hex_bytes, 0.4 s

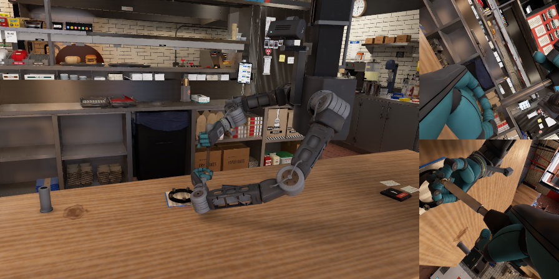R -54 368 1303, -95 26 16, -6 36 -93, 0, tips 37 64 103, 20 36 71, 5 37 70, -9 34 66. L 14 500 1300, 59 -19 78, 80 0 -60, 0, tips 18 -40 105, 19 -54 107, 6 -45 63, -11 -43 56. Base. Camera 623, 1 27 96, 100 -3 0

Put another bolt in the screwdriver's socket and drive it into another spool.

84278B800A058C3895FFF800800800800800800800800800800800800800800800800800800FFF800800800800800800800800800800800800800800800
